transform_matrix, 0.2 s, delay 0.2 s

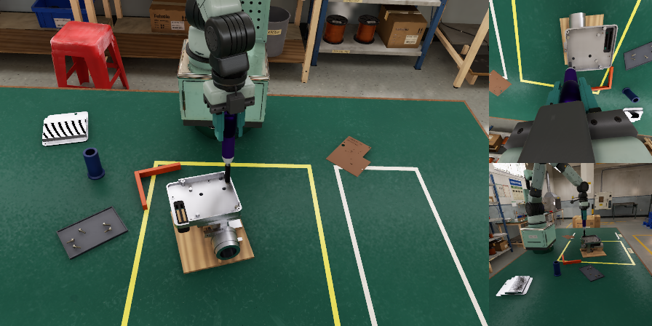R 393 17 287, 3 1 -100, 37 -93 0, 34. Camera 1090 14 869, -72 4 -70, 1 100 5
matrix: 0.927 0.373 0.027 0.393 0.373 -0.928 0.012 0.017 0.029 -0.001 -1.000 0.287; gripper: 0.034

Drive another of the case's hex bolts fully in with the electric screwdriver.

matrix: 0.927 0.374 0.017 0.391 0.373 -0.928 0.014 0.017 0.020 -0.007 -1.000 0.281; gripper: 0.026
